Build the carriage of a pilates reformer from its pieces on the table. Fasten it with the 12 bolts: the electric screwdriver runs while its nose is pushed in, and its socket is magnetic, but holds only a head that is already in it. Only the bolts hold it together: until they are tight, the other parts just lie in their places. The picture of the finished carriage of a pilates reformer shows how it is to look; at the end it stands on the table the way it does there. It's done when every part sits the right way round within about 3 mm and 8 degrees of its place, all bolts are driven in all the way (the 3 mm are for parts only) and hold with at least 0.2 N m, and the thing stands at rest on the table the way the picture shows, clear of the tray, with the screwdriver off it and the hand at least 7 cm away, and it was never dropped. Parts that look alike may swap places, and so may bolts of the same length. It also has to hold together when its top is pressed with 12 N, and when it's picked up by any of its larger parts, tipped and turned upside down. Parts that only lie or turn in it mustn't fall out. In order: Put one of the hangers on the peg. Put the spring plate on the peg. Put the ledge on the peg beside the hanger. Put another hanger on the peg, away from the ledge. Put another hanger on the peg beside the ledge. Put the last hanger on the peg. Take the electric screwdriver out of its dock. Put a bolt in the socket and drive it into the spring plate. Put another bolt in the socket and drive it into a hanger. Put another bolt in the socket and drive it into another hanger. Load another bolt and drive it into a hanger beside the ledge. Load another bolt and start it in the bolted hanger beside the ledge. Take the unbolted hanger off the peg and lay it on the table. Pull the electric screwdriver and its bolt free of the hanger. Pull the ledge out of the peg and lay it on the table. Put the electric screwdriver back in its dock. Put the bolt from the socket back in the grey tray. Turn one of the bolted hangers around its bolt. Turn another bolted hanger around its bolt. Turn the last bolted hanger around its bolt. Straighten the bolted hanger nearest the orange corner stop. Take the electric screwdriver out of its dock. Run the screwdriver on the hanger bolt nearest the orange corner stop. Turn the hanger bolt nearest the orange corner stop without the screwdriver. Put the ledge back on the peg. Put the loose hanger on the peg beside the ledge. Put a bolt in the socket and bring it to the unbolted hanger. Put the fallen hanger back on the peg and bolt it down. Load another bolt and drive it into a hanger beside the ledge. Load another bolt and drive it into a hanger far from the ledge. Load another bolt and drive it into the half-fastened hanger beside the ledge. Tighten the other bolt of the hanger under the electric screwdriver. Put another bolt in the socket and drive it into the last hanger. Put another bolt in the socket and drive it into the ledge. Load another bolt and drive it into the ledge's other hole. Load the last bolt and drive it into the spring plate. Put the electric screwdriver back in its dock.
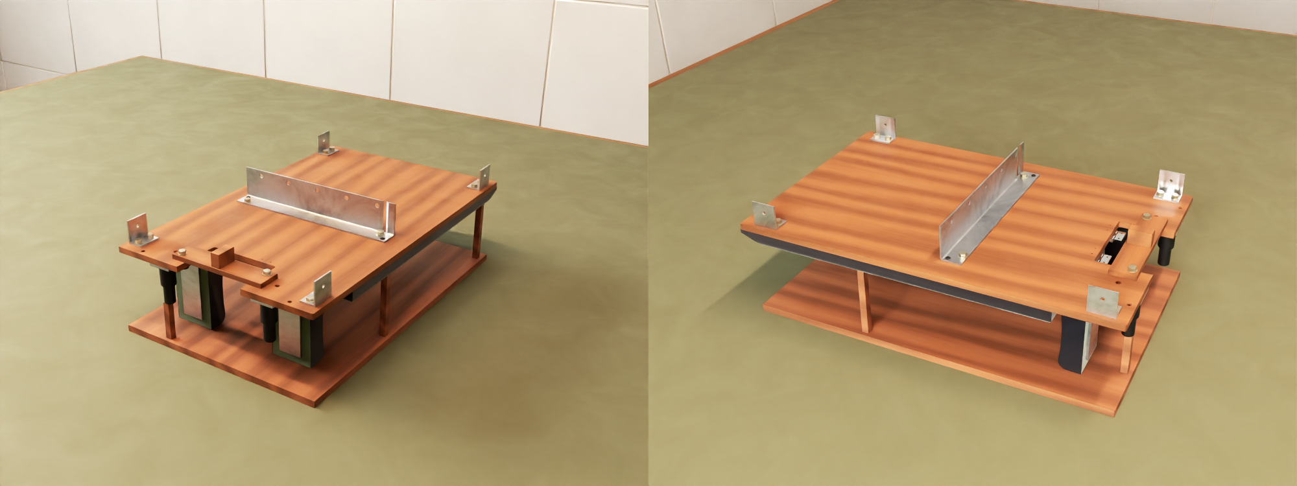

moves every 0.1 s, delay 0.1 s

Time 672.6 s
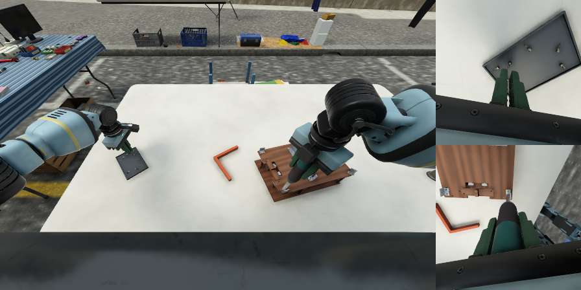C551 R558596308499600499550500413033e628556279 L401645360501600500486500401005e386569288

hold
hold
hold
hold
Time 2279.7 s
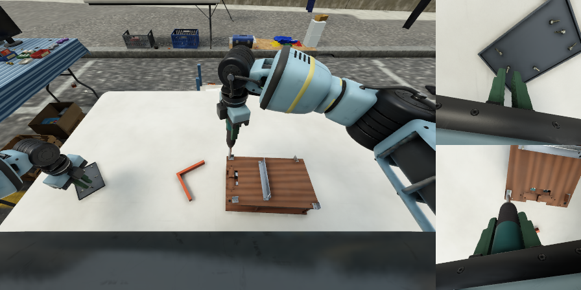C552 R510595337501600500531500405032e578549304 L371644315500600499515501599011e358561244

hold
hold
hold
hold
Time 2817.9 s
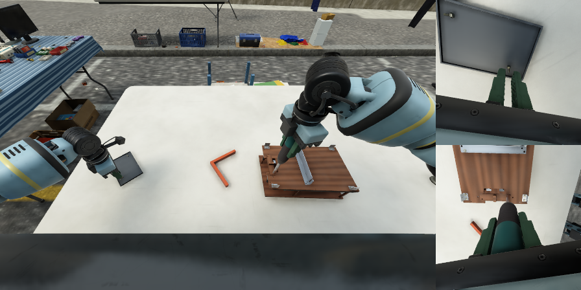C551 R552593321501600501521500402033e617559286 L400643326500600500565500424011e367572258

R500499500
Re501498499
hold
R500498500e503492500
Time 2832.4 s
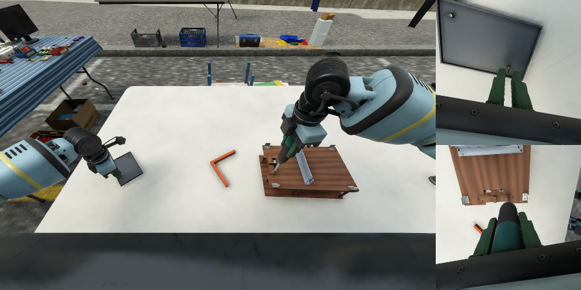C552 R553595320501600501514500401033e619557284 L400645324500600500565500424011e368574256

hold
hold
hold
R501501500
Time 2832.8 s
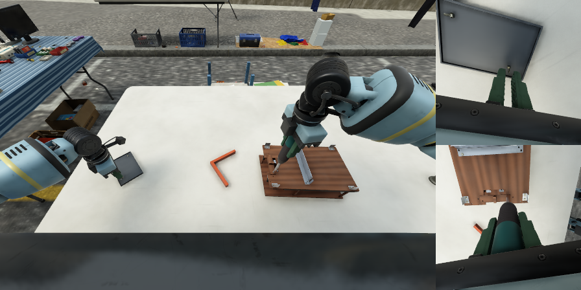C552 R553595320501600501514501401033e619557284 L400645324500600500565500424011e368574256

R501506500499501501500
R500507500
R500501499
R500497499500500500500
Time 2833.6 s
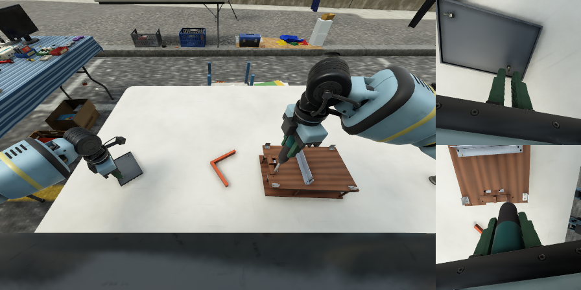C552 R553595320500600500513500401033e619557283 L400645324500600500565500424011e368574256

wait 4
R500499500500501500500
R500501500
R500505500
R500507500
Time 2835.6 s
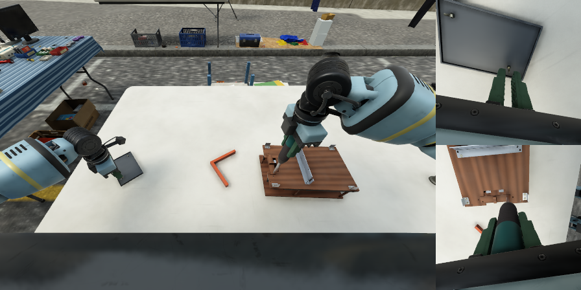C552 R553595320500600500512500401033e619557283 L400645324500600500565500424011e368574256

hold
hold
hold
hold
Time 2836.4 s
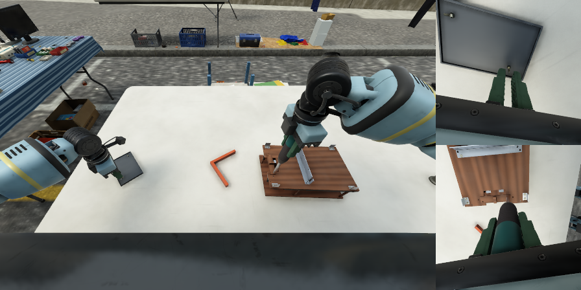C552 R553595320500600500512500401033e619557283 L400645324500600500565500424011e368574256

hold
hold
hold
hold
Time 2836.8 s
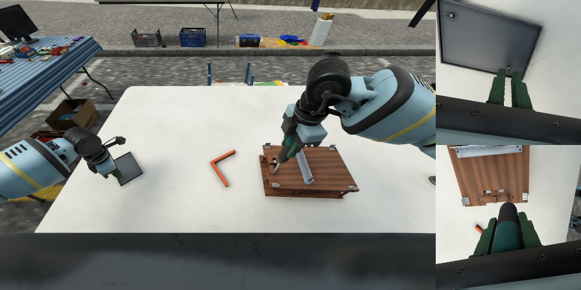C552 R553595320500600500512500401033e619557283 L400645324500600500565500424011e368574256

hold
hold
hold
hold
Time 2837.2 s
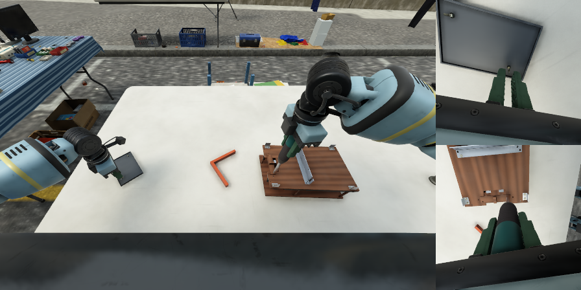C552 R553595320500600500512500401033e619557283 L400645324500600500565500424011e368574256

hold
hold
hold
hold
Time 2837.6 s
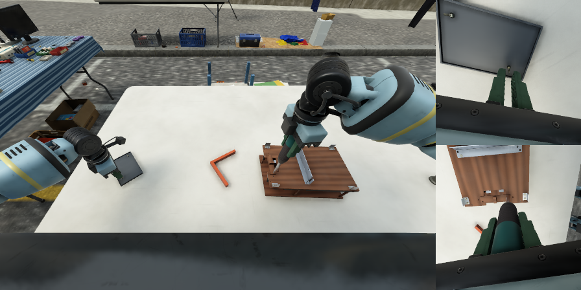C552 R553595320500600500512500401033e619557283 L400645324500600500565500424011e368574256

hold
hold
hold
hold
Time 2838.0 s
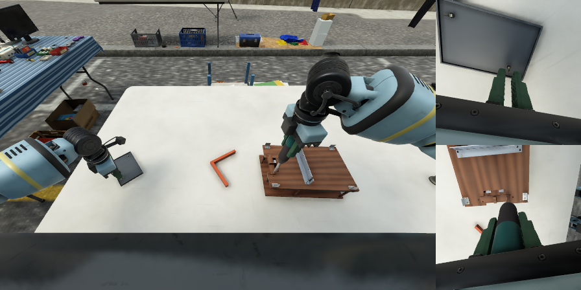C552 R553595320500600500512500401033e619557283 L400645324500600500565500424011e368574256

hold
hold
hold
hold
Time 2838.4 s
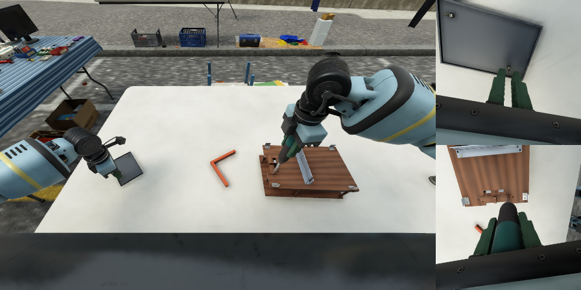C552 R553595320500600500512500401033e619557283 L400645324500600500565500424011e368574256

hold
hold
hold
hold
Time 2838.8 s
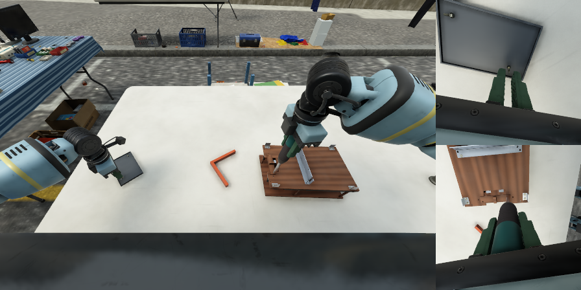C552 R553595320500600500512500401033e619557283 L400645324500600500565500424011e368574256

hold
hold
hold
hold
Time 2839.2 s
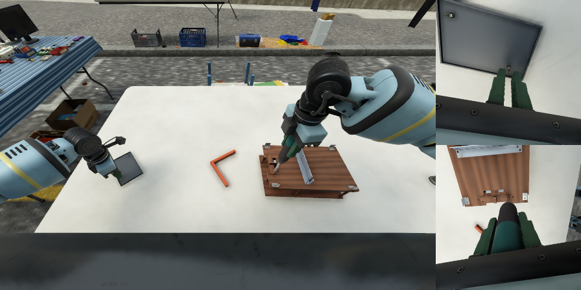C552 R553595320500600500512500401033e619557283 L400645324500600500565500424011e368574256

hold
hold
hold
hold
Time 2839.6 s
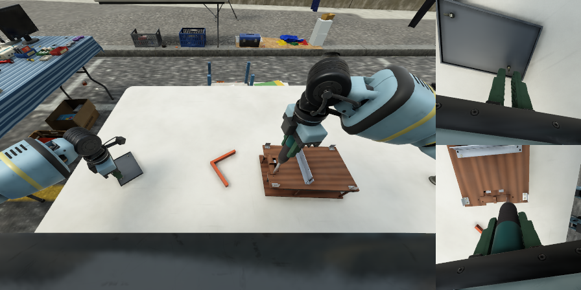C552 R553595320500600500512500401033e619557283 L400645324500600500565500424011e368574256

R500503500
R500507500
R500505500
R500498500
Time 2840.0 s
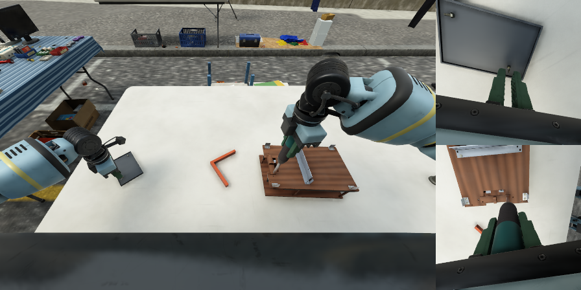C552 R553596320500600500512500401033e619557283 L400645324500600500565500424011e368574256

R500496500
R500498500500501500500
hold
hold
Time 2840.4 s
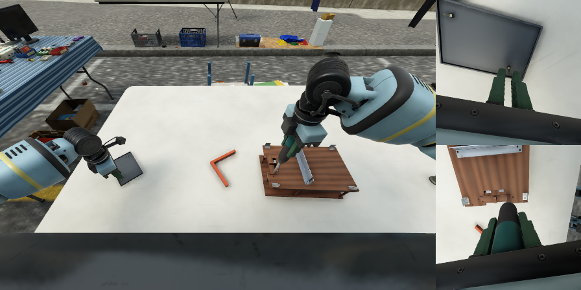C551 R551593321500600500510500400033e616555284 L398643327500600500564500423011e364572260

hold
hold
hold
hold
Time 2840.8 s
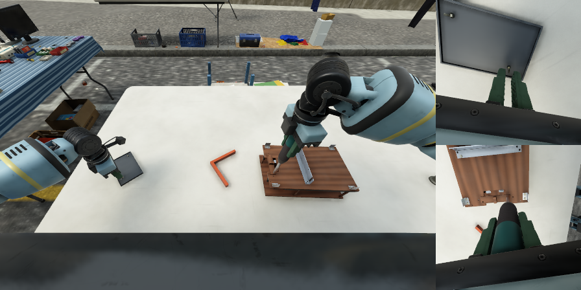C552 R553595320500600500511500401033e619557283 L400645324500600500565500424011e368574256

hold
hold
hold
hold
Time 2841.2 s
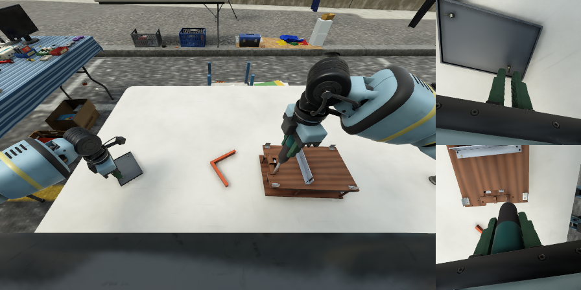C552 R553595320500600500511500401033e619557283 L400645324500600500565500424011e368574256

hold
R500502499
R500507499
R500506500
R500499500499501500500
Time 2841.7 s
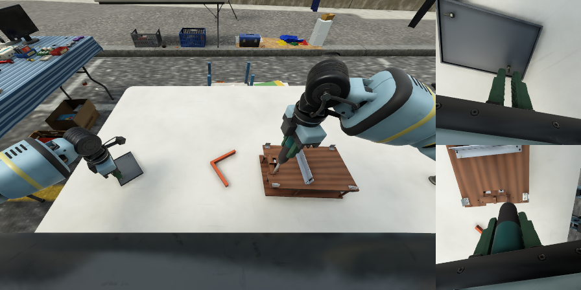C552 R553596320501600501512501401033e619557283 L400645324500600500565500424011e368574256

R500500500500500500500
R500502500
hold
hold
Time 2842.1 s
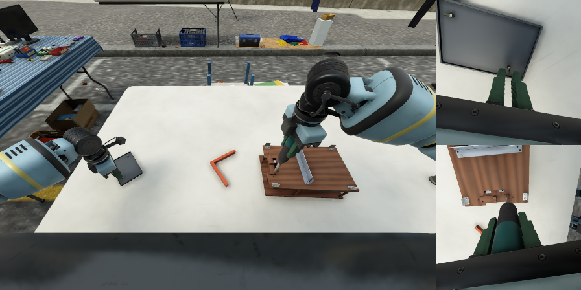C552 R553596320501600501512501401033e619557283 L400645324500600500565500424011e368574256

hold
hold
hold
R500497500
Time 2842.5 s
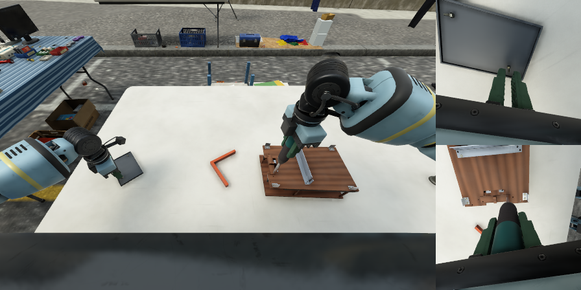C552 R553596320501600501512501401033e619557283 L400645324500600500565500424011e368574256

R500494500e501493500
R500493500
hold
hold
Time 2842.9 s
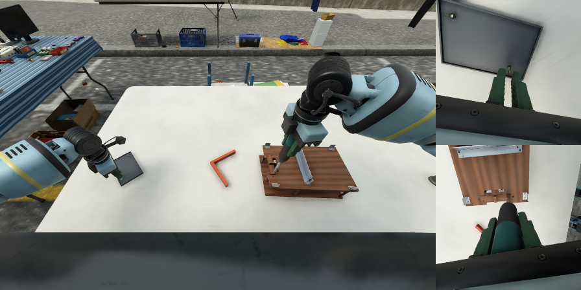C552 R553595320500600501512501401033e619556283 L400645324500600500565500424011e368574256

hold
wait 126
L500501500
hold
L501503500
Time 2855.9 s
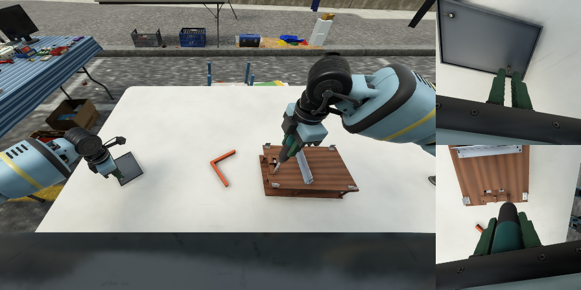C552 R553595320501600501512501401033e619556283 L400646325500600500565500424011e368574256

L501504500
L501505501
L500505501
L500506501
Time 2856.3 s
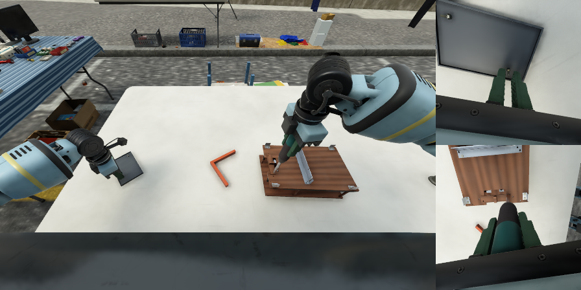C552 R553595320501600501512501401033e619556283 L400648325500600500565500424011e369575257

L500506500
L501506500
L501505500
L500504500
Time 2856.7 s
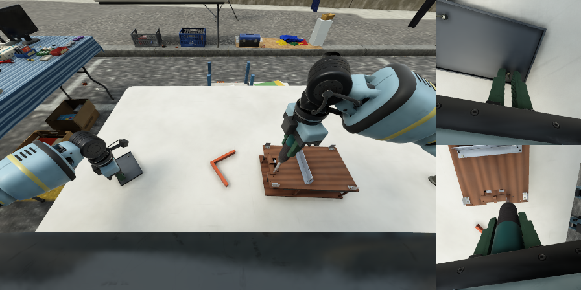C552 R553595320501600501512501401033e619556283 L401650325500600500565500424011e369577257

L500503500
L500502500
hold
L499501500
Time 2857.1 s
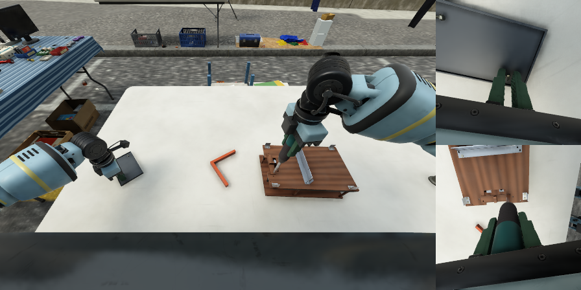C552 R553595320501600501512501401033e619556283 L401651325500600500565500424011e370577257

hold
L500502500
hold
L500501500
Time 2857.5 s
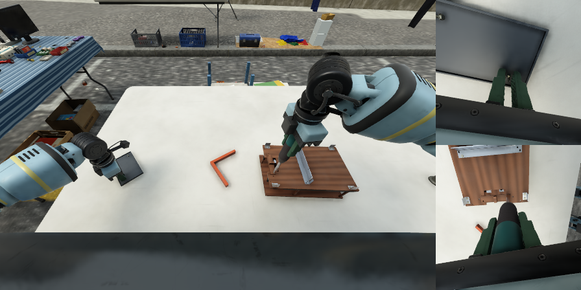C552 R553595320501600501512501401033e619556284 L401652325500600500565500424011e370577257

L500500500
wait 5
L500500500500500500497
hold
L500500500500500500497
hold
hold
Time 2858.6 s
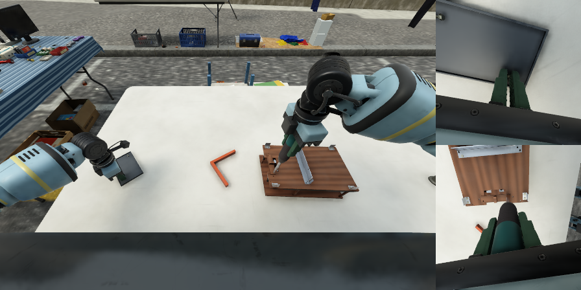C552 R553595320501600501512501401033e619556283 L401651325500600500565500424006e370577257

L500500500500500500505
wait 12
L500499500
L500497500
L500495500
L502495501
L505496503
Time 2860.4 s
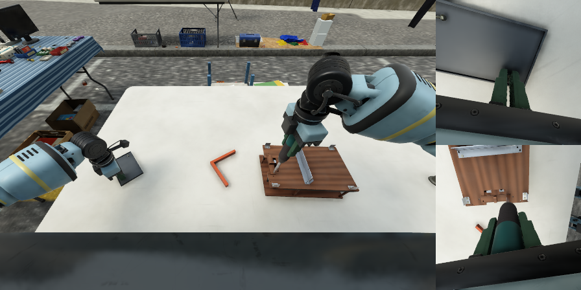C552 R553595320501600501512501401033e619556283 L401650325500600500565500424006e369577257

L507499505
L507501506
L505504504
L502505501
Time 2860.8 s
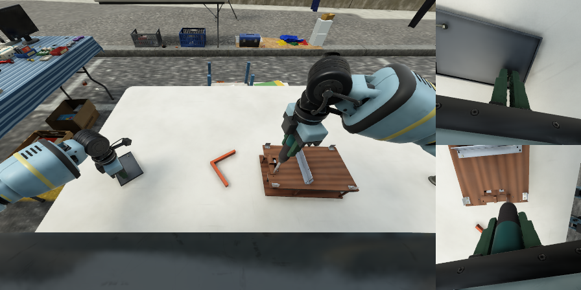C552 R553595320501600501512501401033e619556284 L403650327500600500565500424006e371578260

L500504499
L500503500
hold
L500501500500500500515
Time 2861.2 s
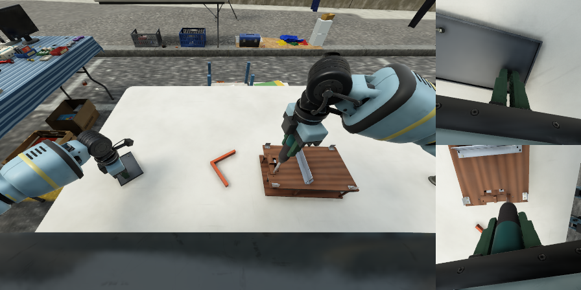C552 R553595320501600501512501401033e619556284 L404651327500600500565500424006e372579260

L500500500500500500505
hold
L500499500500500500496
L500497500
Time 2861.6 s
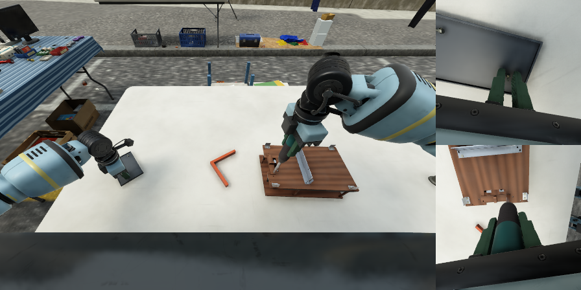C552 R553595320501600501512501401033e619556283 L404651327500600500565500424011e372579260

hold
L500498500500500500496
hold
hold
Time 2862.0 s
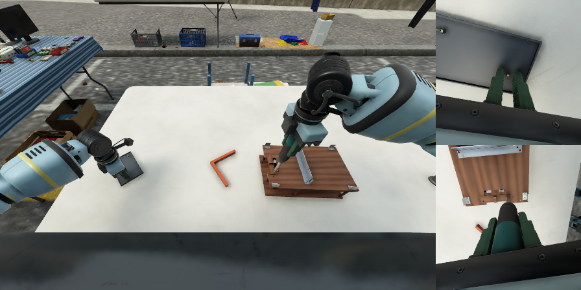C552 R553595320501600501512501401033e619556284 L404651327500600500565500424011e372578260

hold
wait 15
L500500500500500500503
L499500499
L498501498500499500496
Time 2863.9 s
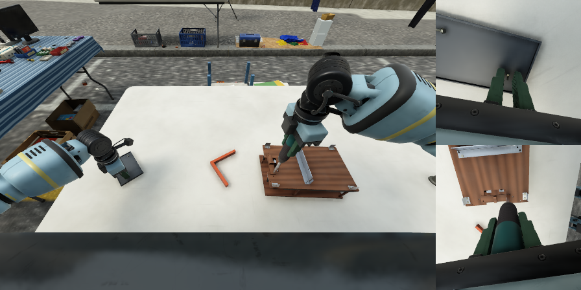C552 R553595320501600501512501401033e619556283 L404651327500600500565500424014e371578259

L497501497500497500500
L497500496500495500496
L497500496500495500500
L497501496500496500500
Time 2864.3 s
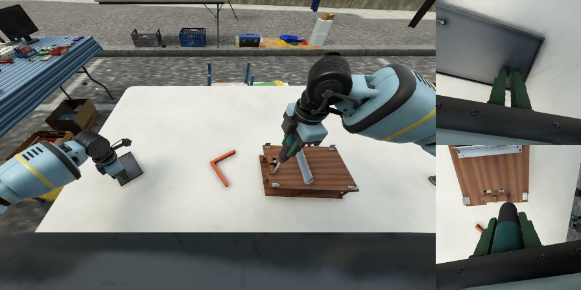C552 R553595320501600501512501401033e619556283 L402651326500600500569500428009e371578258

L497501497500497500500
L498501498
hold
L500501500500500500503
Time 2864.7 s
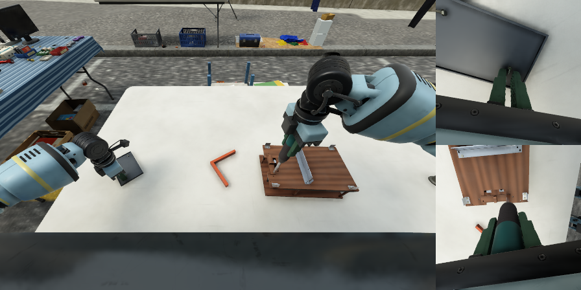C552 R553595320501600501512501401033e619556284 L402651325500600500571500430009e370578257

L500501500500500500503
L500502500500500500497
hold
L500502500
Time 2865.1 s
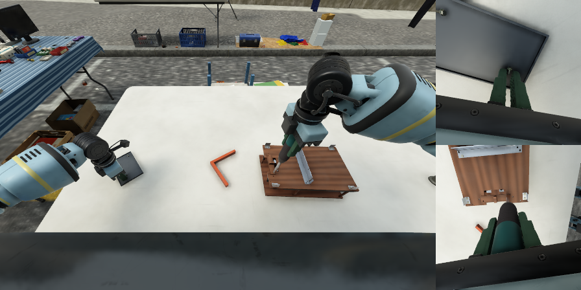C552 R553595320501600501512501401033e619556284 L402652325500600500571500430008e370578257

hold
L500500500
hold
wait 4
L500500500500500500497
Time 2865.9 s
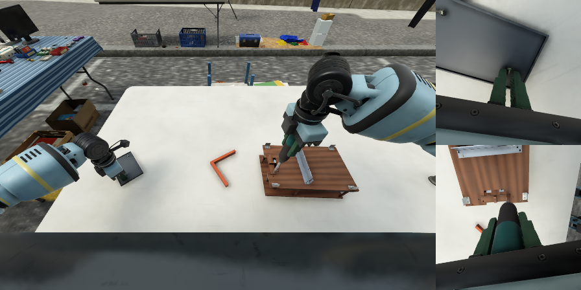C552 R553595320501600501512501401033e619556284 L402651325500600500571500430008e370578257

hold
L500500500500500500497
hold
hold
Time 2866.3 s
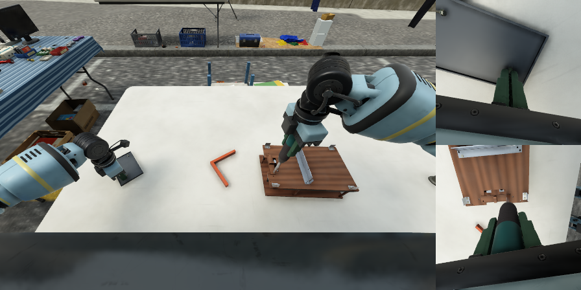C552 R553595320501600501512501401033e619556283 L402651325500600500571500430002e370578257

L500500499500500500505
hold
hold
hold
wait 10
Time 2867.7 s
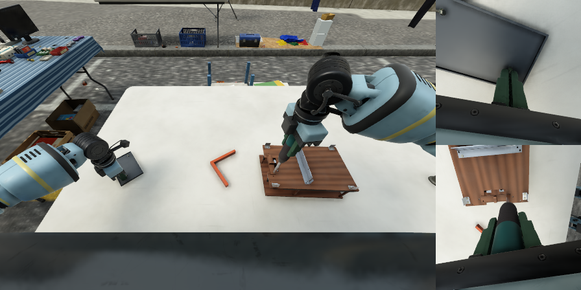C552 R553595320501600501512501401033e619556283 L402651325500600500571500430002e370578257

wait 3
R500497500 L500497500
R500494500e501493501 L500493500
R500491500 L503487499499502498500
R500489500e501488501 L510483497496507495500
R499488499 L518482496492513490500
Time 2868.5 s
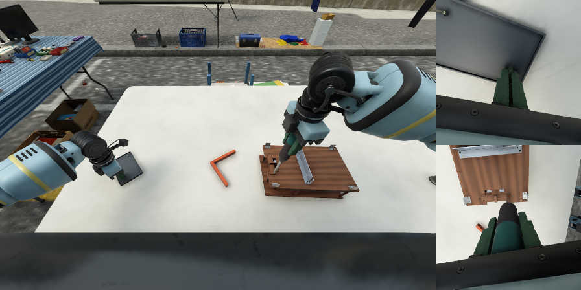C552 R553592320501600501512501401033e619552284 L403647324502600498569498428002e369576257

R498489499 L526486494489520485500
R489490497 L529491492488524481500
R477489495500499500500e487486512 L528494491489525479500
R465490492500498500500e480482517 L526495491490525477500
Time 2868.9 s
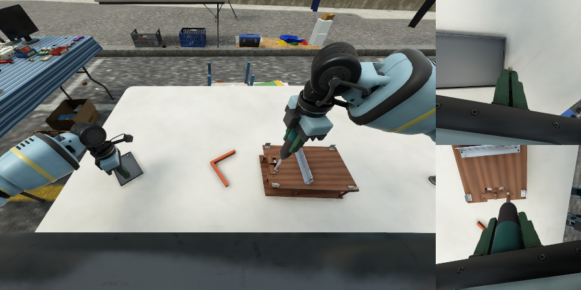C552 R549588319501600501512501401033e616549287 L415642321524594477536469412002e374578263

R456491488500497500500 L525494492491525474500
R451493486500497500500e465491524 L525494492493524472500
R449492487500497500500e462483523 L524493493494522471500
R448492487500496500500 L524492492496520470500
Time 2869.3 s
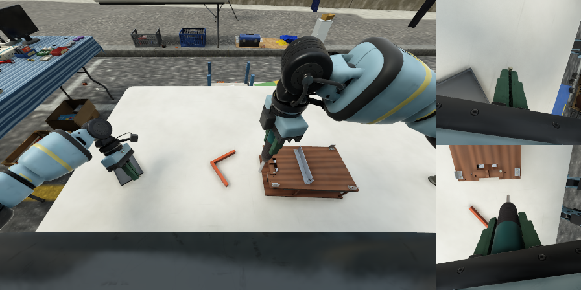C552 R529585314501600501516501401033e602543297 L426639318547575454488454412002e381584270

R448492487500496500500e455488518 L524491493498518469500
R448493487500496501500 L524493492498517469500
R448493488500496501500 L525492493499515467500e523507516
R449494487500496500500 L526492493500513466500e520504516
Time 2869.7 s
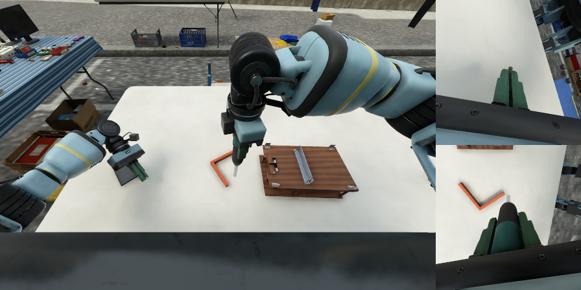C552 R506582308501600501522500403033e582539304 L436636315563547438447468422002e391588275

R451493486500497500500 L526490494501510466500
R456495488500498501500 L531490493501508470500e522509509
R464499491500498501500 L538490491501505477500
R477503494 L545490491501502486500
